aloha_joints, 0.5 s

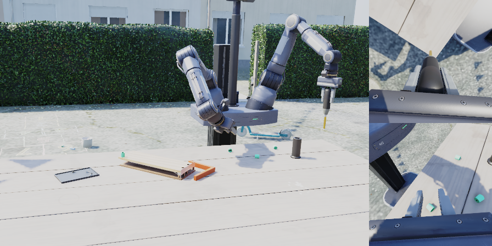R joints 25 55 11 78 10 82 45, 444 -193 107, -43 70 -57, 86 51 -3, 29. L joints -18 10 -41 107 -14 58 -78, 375 372 231, 0 0 -100, -88 -47 0, 36. Torso joints 512. Base. Camera 1975 -847 538, -94 26 -23, 26 97 2
[-0.312, 0.183, -0.724, 1.871, -0.240, 1.005, -1.361, 0.33, 0.441, 0.956, 0.191, 1.364, 0.170, 1.439, 0.785, 0.27, 0.512, 0.000, 0.000, 0.000]

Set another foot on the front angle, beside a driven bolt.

[-0.315, 0.181, -0.724, 1.870, -0.244, 1.008, -1.357, 0.18, 0.440, 0.955, 0.191, 1.366, 0.170, 1.437, 0.786, 0.27, 0.512, -0.001, 0.011, 0.002]
